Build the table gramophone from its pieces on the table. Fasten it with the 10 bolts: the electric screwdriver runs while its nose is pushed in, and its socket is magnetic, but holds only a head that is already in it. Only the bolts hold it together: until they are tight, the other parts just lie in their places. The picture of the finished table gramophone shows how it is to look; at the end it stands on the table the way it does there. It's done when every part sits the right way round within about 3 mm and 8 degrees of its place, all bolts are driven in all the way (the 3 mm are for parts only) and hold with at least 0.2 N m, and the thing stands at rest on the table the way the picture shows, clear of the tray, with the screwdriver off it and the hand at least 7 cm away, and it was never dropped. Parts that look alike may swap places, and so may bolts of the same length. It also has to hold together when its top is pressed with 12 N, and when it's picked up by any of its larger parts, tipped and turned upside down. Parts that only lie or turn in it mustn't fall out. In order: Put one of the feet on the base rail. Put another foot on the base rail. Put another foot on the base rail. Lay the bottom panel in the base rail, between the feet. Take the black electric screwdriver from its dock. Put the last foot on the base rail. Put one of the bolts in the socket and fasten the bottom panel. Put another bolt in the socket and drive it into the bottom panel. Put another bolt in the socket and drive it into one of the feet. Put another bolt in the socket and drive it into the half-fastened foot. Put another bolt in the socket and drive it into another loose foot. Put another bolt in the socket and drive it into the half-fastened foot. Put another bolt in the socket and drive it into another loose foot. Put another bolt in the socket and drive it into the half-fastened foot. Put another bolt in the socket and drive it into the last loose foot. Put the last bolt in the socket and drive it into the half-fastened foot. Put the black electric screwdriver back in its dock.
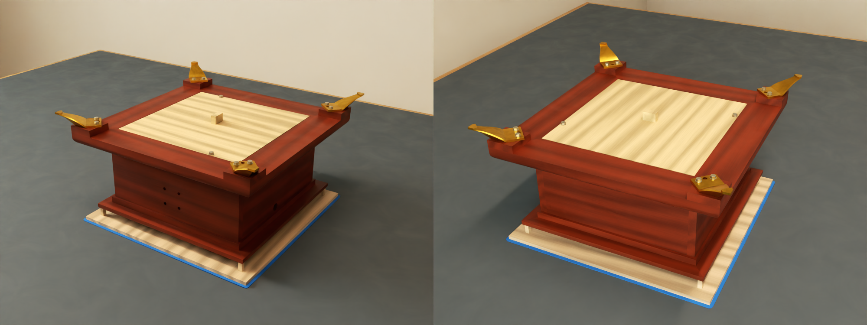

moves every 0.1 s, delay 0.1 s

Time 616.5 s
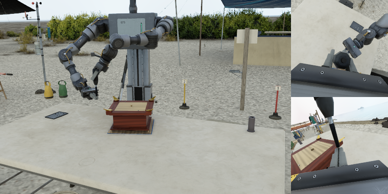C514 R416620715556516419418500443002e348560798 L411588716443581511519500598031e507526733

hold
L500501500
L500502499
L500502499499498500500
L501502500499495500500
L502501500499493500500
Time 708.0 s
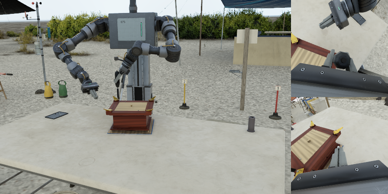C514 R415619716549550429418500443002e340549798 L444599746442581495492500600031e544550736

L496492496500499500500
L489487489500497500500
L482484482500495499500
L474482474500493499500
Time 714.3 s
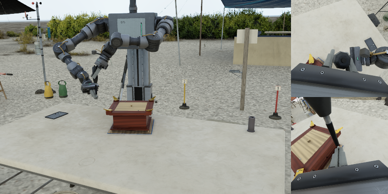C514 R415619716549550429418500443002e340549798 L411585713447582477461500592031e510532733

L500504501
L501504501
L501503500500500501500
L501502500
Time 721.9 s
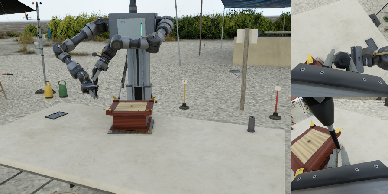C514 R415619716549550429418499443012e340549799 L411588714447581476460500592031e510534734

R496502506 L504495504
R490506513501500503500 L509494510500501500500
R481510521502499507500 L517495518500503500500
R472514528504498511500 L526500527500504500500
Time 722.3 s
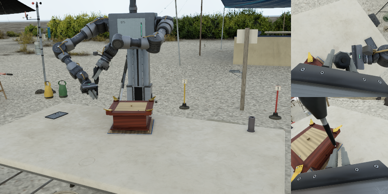C514 R411622720547553430418497443012e338548802 L415586717446581477461500592031e514535733

R464517532506497515500 L534506534500505500500
R459519534507496519503e483480512 L538510538500506500500
R456521535508495521500 L539512539500507499500
R455521534509495521500 L537511537500506499500
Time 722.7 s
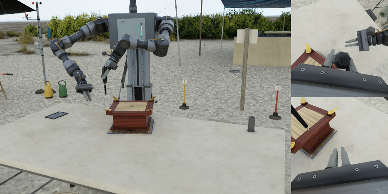C514 R396629734536569437423483438012e331541808 L429590731445581481468501595031e527542733

R455520534510494520497 L532510533501505500500e529511503
R454519535511494520500 L526510526501504500500
R455519534511493520500 L518510519500503500500
R456520534512493519500 L512510512500502500500
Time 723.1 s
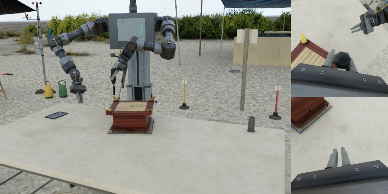C514 R378637748520585451435474429009e327535812 L439594742444581484474500596031e536546734

R455518534512492519500 L506510506
R455517535513492518500 L503509502
R456517535513492518500e499492497 L501508501
R456518535514492517500 L500504501
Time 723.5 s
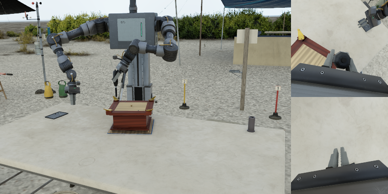C514 R360644762502595467450473418009e325532813 L441598743444581485474500597031e539549736

R457518535514491517500
R455518536515491516500
R455518535516491515500
R456517534516492514500
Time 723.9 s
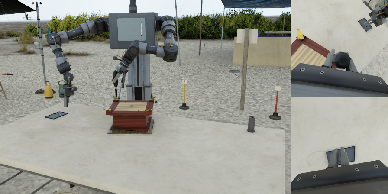C514 R343652776484598486466482408009e326532811 L441598743444581485474500597031e539550736

R459516533516492513500
R464514530514493512500
R472514523511495509500
R481515516508496506500
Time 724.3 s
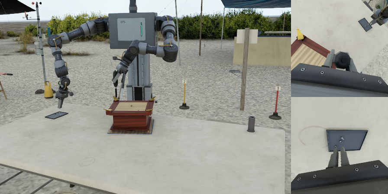C514 R328658788470595503477496403009e329536808 L441598743444581485474500597031e539550736

R488517509505498504500
R494516504503499502500
R497512502
R499507501
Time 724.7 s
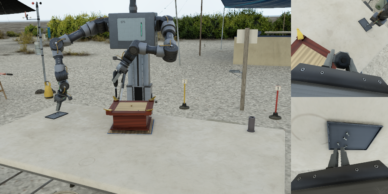C514 R325664791467594507479500402009e332541806 L441598743444581485474500597031e539550736

hold
hold
hold
hold
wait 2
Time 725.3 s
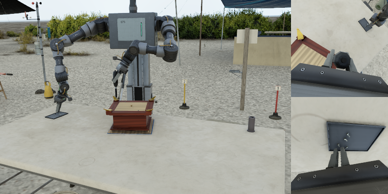C514 R325665791467594507479500402009e332541806 L441598743444581485474500597031e539550736

hold
hold
hold
hold
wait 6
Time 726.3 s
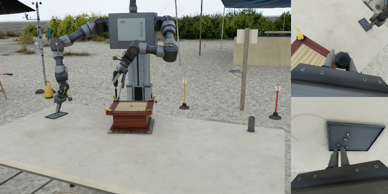C514 R325665791467594507479500402009e332541806 L441598743444581485474500597031e539550736

hold
hold
hold
hold
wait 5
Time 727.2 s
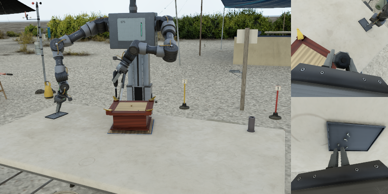C514 R325665791467594507479500402009e332541806 L441598743444581485474500597031e539550736

hold
hold
hold
hold
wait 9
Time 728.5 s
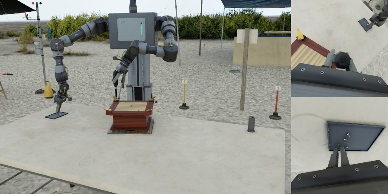C514 R325665791467594507479500402009e332541806 L441598743444581485474500597031e539550736

hold
hold
hold
hold
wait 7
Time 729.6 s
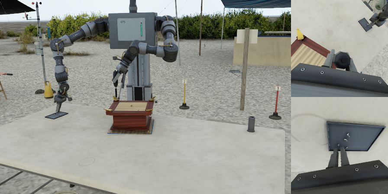C514 R325665791467594507479500402009e332541806 L441598743444581485474500597031e539550736

hold
hold
hold
hold
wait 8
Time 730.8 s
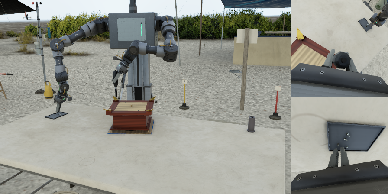C514 R325665791467594507479500402009e332541806 L441598743444581485474500597031e539550736

hold
hold
hold
hold
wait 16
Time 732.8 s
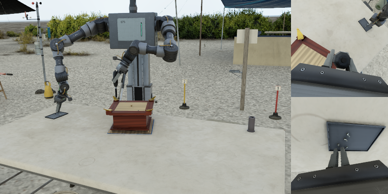C514 R325665791467594507479500402009e332541806 L441598743444581485474500597031e539550736

hold
hold
hold
hold
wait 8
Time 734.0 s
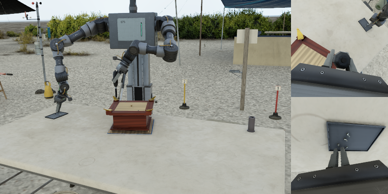C514 R325665791467594507479500402009e332541806 L441598743444581485474500597031e539550736

hold
hold
hold
hold
hold
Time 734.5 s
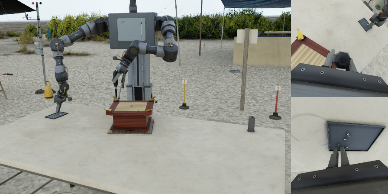C514 R325665791467594507479500402009e332541806 L441598743444581485474500597031e539550736

hold
hold
hold
hold
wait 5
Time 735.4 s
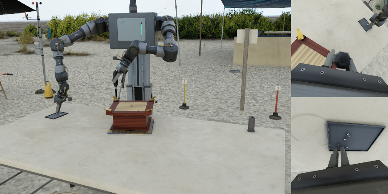C514 R325665791467594507479500402009e332541806 L441598743444581485474500597031e539550736

hold
hold
hold
hold
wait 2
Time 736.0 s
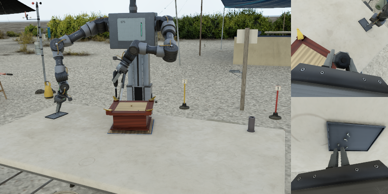C514 R325665791467594507479500402009e332541806 L441598743444581485474500597031e539550736

hold
hold
hold
hold
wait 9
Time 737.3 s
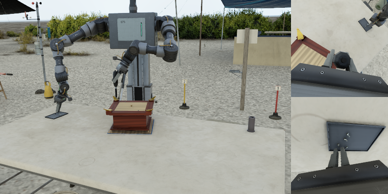C514 R325665791467594507479500402009e332541806 L441598743444581485474500597031e539550736

hold
hold
hold
hold
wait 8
